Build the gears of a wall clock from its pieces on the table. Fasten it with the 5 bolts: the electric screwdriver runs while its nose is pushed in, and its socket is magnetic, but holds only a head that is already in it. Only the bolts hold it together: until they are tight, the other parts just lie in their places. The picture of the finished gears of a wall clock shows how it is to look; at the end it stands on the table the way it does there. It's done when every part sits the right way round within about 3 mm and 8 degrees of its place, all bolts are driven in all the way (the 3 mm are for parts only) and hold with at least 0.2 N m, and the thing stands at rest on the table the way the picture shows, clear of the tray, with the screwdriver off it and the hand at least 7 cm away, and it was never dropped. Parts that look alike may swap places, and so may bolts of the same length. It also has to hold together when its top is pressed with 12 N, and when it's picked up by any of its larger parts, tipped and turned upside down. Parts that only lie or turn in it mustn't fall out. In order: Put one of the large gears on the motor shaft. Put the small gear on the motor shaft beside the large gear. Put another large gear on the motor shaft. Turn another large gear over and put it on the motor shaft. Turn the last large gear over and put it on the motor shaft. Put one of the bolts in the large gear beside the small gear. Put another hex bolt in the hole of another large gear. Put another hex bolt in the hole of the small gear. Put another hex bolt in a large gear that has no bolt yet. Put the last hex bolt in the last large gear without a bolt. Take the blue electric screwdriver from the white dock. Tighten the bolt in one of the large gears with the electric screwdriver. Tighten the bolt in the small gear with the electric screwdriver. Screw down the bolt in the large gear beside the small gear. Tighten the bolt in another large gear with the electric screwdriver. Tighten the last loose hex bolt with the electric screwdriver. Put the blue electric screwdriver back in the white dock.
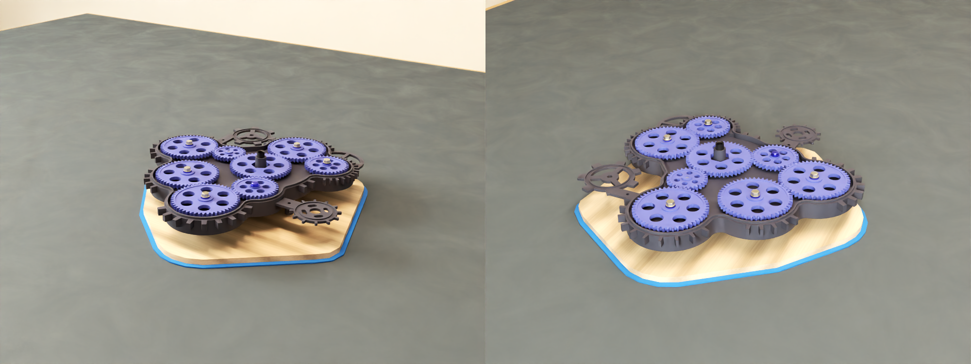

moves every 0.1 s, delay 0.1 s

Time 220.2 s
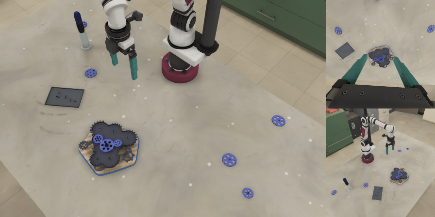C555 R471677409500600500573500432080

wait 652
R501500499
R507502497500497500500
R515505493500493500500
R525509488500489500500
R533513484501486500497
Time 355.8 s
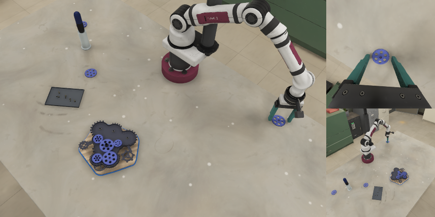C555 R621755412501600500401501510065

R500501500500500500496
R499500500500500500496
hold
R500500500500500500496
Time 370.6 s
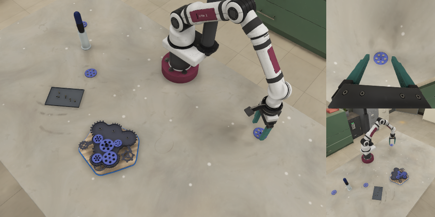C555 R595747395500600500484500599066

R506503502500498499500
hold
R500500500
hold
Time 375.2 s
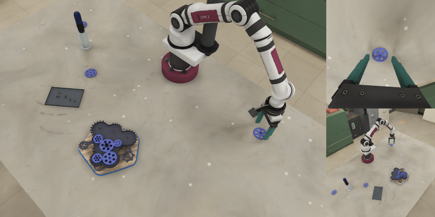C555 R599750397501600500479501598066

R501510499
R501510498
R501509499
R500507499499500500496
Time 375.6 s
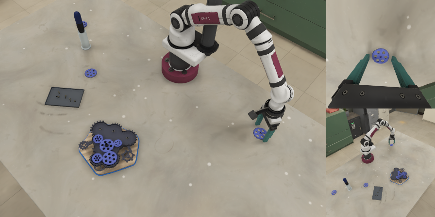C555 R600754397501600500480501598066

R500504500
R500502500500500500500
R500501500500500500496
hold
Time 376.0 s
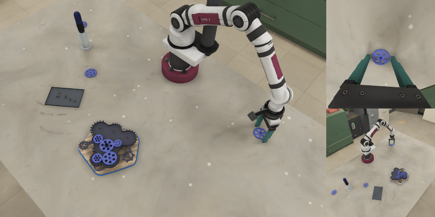C555 R600756397501600499480501598058

R500500500500500500496
hold
R500500500500500500496
hold
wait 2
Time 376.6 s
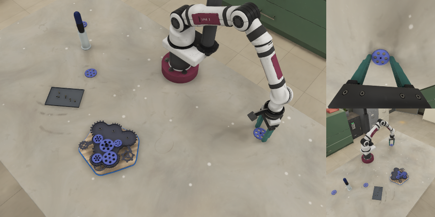C555 R600756397501600499480501598055

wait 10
R500497500
R499490500500501500500
R494484498500505500500
R483481493500515500500
R471481488501525500500
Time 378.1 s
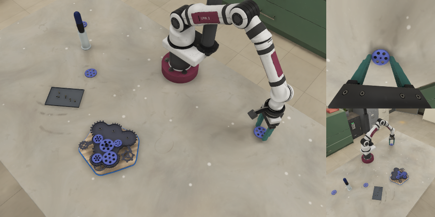C555 R599752396501600499482502598055

R461483485501533500500
R455485485500537501500
R452486485500539502500
R451486486500540502500
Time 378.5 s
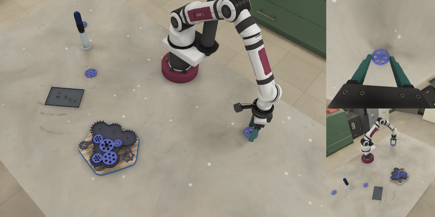C555 R585745391502600499525501597055

R451487487500540501500
R451488487500539501500
R450490489501540501500
R449492490501540501500
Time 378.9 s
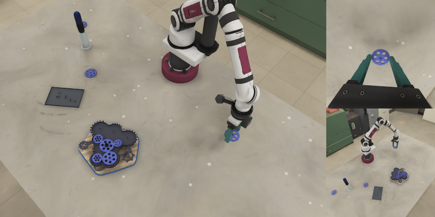C555 R567740386501600498568500574055

R449493492500540501500
R449494493500539502500
R449495495500539502500
R449495496500540502500
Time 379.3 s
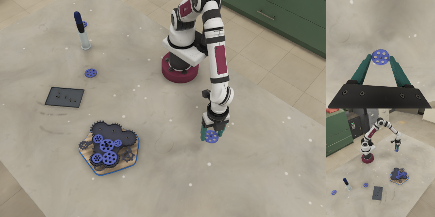C555 R544737381500600499598500520055

R448496498500540501500
R448497499501540501500
R448498500501540501500
R448499502500540502500
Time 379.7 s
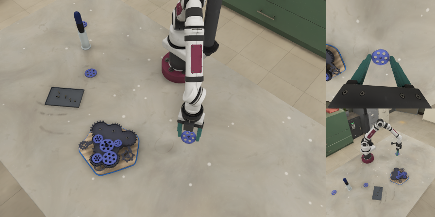C555 R523735380500600500593500464055

R448499503500540502500
R447499504500540502500
R448500505500539501500
R448501507500539501500
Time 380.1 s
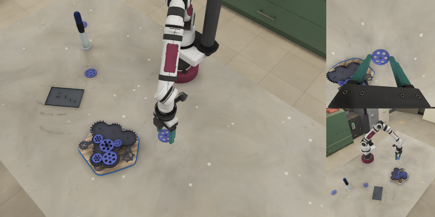C555 R504735381500600501565501424055

R448502509500540501500
R449504510500540502500
R450505510501540502500
R451506510501539502500
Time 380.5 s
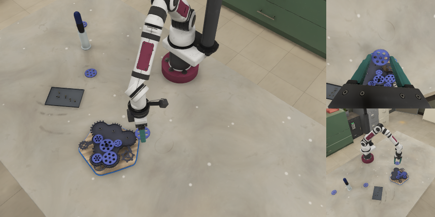C555 R483735385500600501515501401055

R452507511500539501500
R452507513500540502500
R450506514500540502500
R451507515500538502500
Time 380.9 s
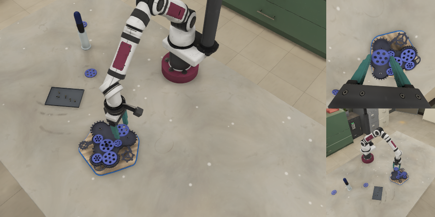C555 R461738390501600502454502411055

R457509516500535501500
R466512514500529501500
R478514509500518501500
R488514504500509501500
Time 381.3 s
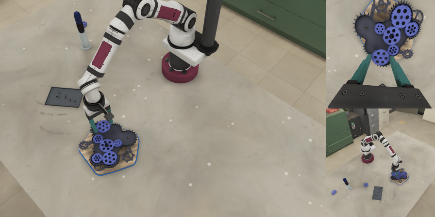C555 R443741396502600502417502444055

R495509501
hold
hold
hold
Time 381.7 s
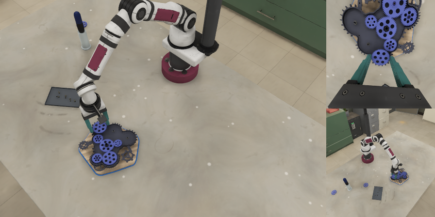C555 R440745398501600502413502451055

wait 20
R500501500
R500503500500499501500
R500504500
R500504500
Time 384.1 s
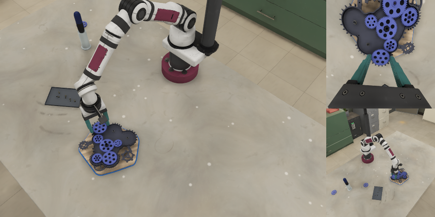C555 R440746397500600502414501450055

hold
R500502500
hold
R501502500
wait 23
R501501500
hold
hold
R500501500
hold
hold
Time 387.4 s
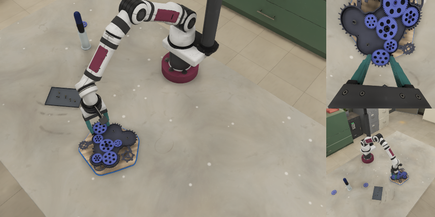C555 R440746397500600502414501450055

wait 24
R501501500
R501500499
R500500499
R500501499
R500501499
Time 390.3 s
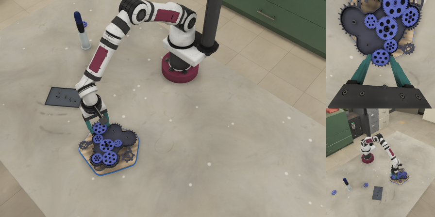C555 R440746397500600502414501450055

R500502499
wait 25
R501501499
R501500499
hold
R500501500
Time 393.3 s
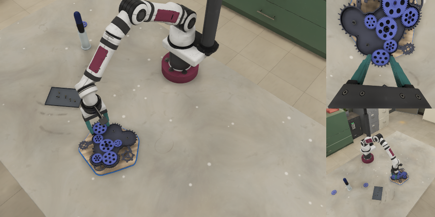C555 R440746397500600502414501450055

hold
R500502500
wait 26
R501501499
hold
hold
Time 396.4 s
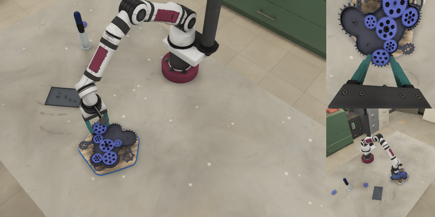C555 R440746397500600502414501450055

R501501500
R501502500
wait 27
R501501499
hold
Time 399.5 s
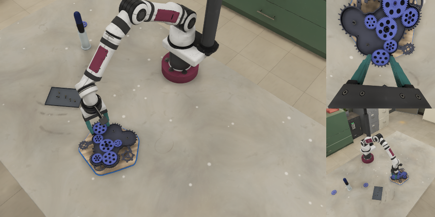C555 R440746397500600502414500450055

R500501500
hold
hold
hold
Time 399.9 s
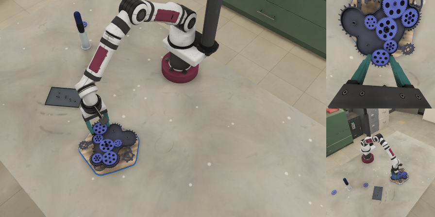C555 R441746397500600502414501450055

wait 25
R500501500
R501500499
R500500500
R499500502
R499501502
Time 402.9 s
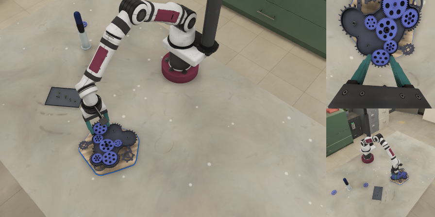C555 R441746397500600502414501450055

hold
R500502500
hold
hold
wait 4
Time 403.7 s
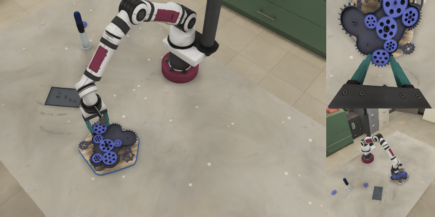C555 R440747397500600502414501450055

hold
R500500500
hold
hold
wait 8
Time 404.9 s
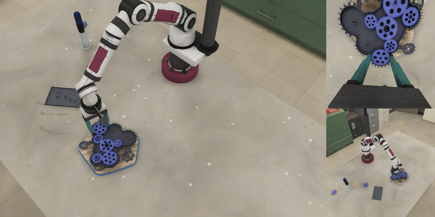C555 R440747397500600502414501450055

hold
hold
hold
hold
hold
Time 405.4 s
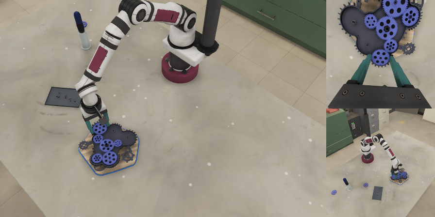C555 R440747397500600502414501450055

hold
R500500500500500500514
R500500500500500500508
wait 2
R500500500500500500496
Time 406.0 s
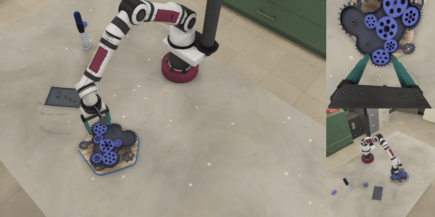C555 R440747397500600502414501450063

hold
R500499500
R500496500
R499493500
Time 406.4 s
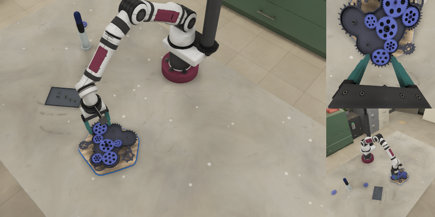C555 R440747397500600502414501450065

R499492500
R500492501
R500495500500500500503
R500498500
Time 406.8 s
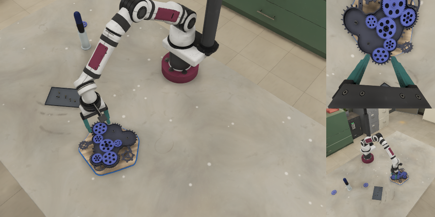C555 R440743398500600502414501450065

R500500500500500500496
hold
hold
R500500500500500500497
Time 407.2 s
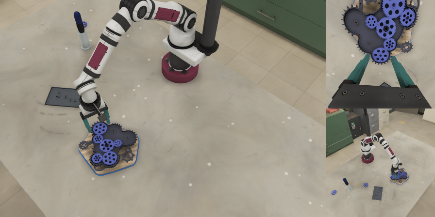C555 R440743398500600501414501450064

hold
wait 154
R500497501500499500500
R499492504502497500500
R498489510505491500500
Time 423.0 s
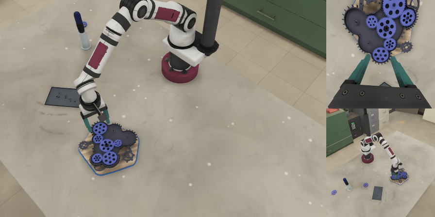C555 R440742398500600502414501449062

R496490519508481500500
R493493528512473499500
R492495534515468497500
R491496537517465495500
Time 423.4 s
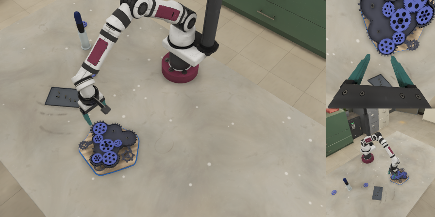C555 R438739406498599514432509427062

R490497538517464494500
R490498539517465493504
R490499538518465491500
R490500538518465489500
